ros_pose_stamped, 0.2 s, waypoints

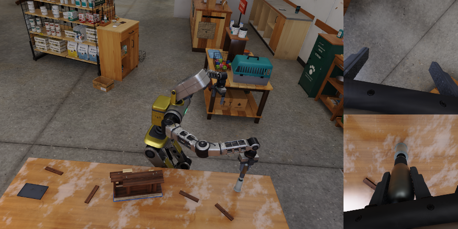R 579 -283 200, 0 0 -100, 87 49 0, 34. L 299 302 300, 0 1 -100, -65 76 1, 110. Base. Camera 380 -1453 1346, -20 79 -58, 95 30 8
right_pose: {position: {x: 0.5787, y: -0.2828, z: 0.2000}, orientation: {x: 0.506, y: 0.863, z: -0.002, w: 0.001}}
right_gripper: {position: 0.0343}
left_pose: {position: {x: 0.2993, y: 0.3015, z: 0.3002}, orientation: {x: 0.345, y: -0.939, z: -0.004, w: 0.001}}
left_gripper: {position: 0.1100}
base: {forward: 0.0000, left: 0.0000, turn_left: 0.000}

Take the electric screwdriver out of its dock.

right_pose: {position: {x: 0.5776, y: -0.2826, z: 0.2788}, orientation: {x: 0.503, y: 0.864, z: -0.001, w: 0.004}}
right_gripper: {position: 0.0243}
left_pose: {position: {x: 0.2989, y: 0.3016, z: 0.2999}, orientation: {x: 0.342, y: -0.940, z: -0.005, w: 0.002}}
base: {forward: 0.0000, left: 0.0001, turn_left: 0.000}
